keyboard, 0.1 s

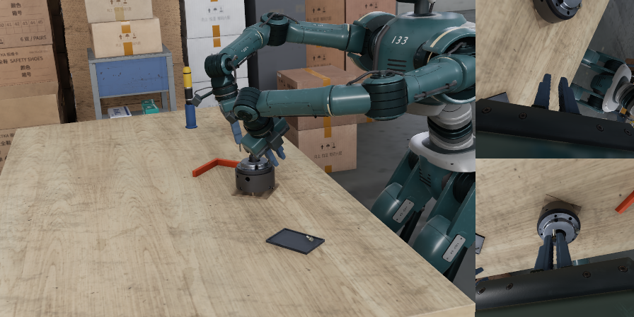R -25 500 1625, 20 98 -1, -17 4 99, 7. L 71 501 1447, 31 80 51, 73 -54 41, 15. Base. Camera 660, -2 32 95, 100 6 0

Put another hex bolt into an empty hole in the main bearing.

R> a1 f7 i1 x7 L> d4 s10 k4 q6 l3 z5
